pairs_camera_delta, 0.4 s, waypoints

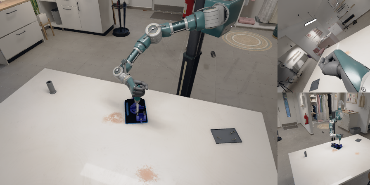R 59 -15 959, 97 21 -10, -21 63 -75, 0, tips 35 65 102, 20 39 66, 6 35 69, -9 29 67, -21 28 66. Base. Camera 886, 0 -75 -66

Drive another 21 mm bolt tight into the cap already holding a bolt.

position x=+0 y=+2 z=+2 rotation rx=+0.1 ry=-0.3 rz=+0.3 thumb thumb_x=-1 thumb_y=+1 thumb_z=-1 index index_x=-1 index_y=+5 index_z=-9 middle middle_x=+0 middle_y=+8 middle_z=-14 ring ring_x=-3 ring_y=+14 ring_z=-13 little little_x=+0 little_y=+11 little_z=-22 | base forward=+0 left=+0 turn_left=+0.0
